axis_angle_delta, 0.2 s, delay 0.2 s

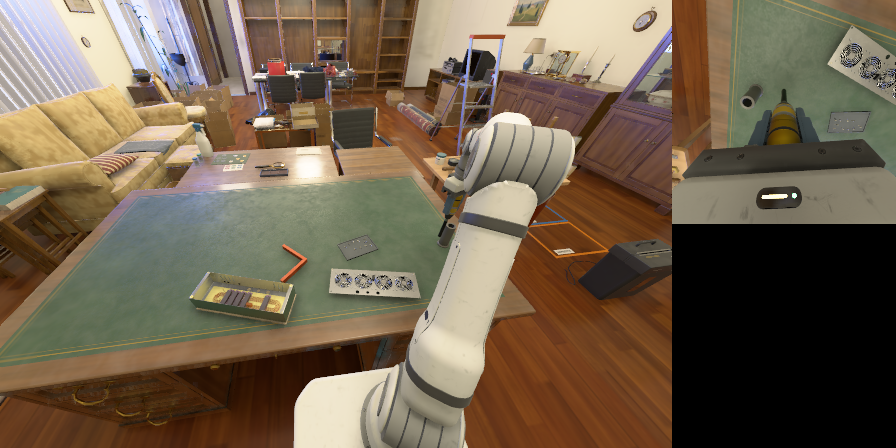R 555 -318 247, 1 0 -100, -36 93 0, 33. Base. Camera 7 140 709, 74 -9 -66, -12 -99 0

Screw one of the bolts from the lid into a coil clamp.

position: -3.8 5.3 -1.7; rotation: 0.01 0.01 1.00 29.4; gripper: 0.0
base: 0.0 0.0 0.0
